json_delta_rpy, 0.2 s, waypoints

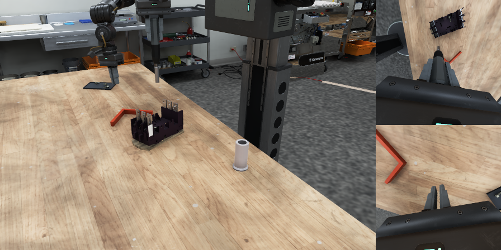R 521 -333 97, -1 17 -99, 25 -95 -16, 8. L 509 -12 337, 0 0 -100, 92 -39 0, 29. Base. Camera 1113 913 540, -56 -70 -44, -78 63 -1

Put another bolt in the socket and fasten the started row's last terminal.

{"right": {"position": {"x": -2.0, "y": -50.0, "z": 0.0}, "rotation": {"roll": 1.0, "pitch": -0.1, "yaw": 0.8}, "grip": 0.09}, "left": {"position": {"x": 0.3, "y": -0.1, "z": 0.3}, "rotation": {"roll": -0.3, "pitch": 0.1, "yaw": -0.7}, "grip": 0.00}}
